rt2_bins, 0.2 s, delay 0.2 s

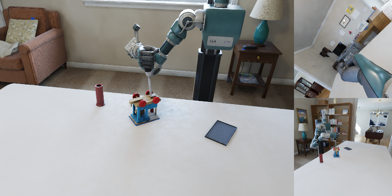R 489 -268 322, 34 94 5, 94 -34 4, 0, tips 35 65 101, 21 41 65, 6 39 66, -9 33 65, -22 31 65. Base. Camera 1398 -189 662, -85 -13 -51, -16 99 1

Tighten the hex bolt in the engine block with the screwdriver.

0 131 132 126 123 132 129 255 128 128 128 128 128 128 128 128 128 128 128 128 128 128 127 128 128 128
